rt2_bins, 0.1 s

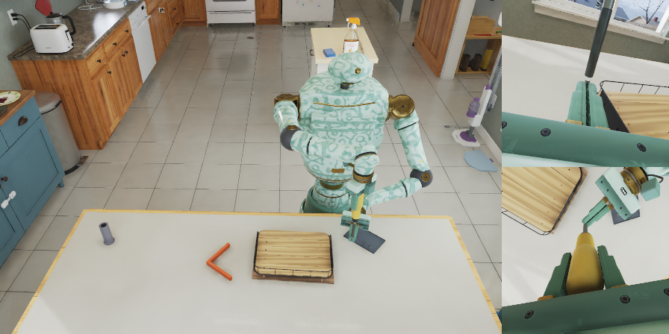R 539 20 304, 0 0 -100, -71 70 0, 34. L 529 21 115, 96 -26 -5, -26 -96 0, 2. Base. Camera 1642 -248 1305, -79 -8 -60, -7 100 -4

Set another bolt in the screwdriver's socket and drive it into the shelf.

0 128 128 126 128 128 128 254 128 128 128 128 128 128 248 128 128 128
